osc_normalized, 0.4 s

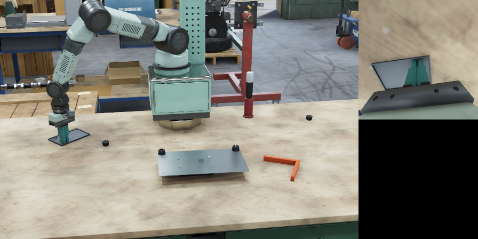R 148 -494 16, 0 0 -100, 69 -72 0, 5. Camera 2013 -197 838, -92 9 -38, 10 99 -2

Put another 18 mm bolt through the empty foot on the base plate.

[-0.001, 0.000, 0.012, 0.000, 0.000, 0.000, 0.89]
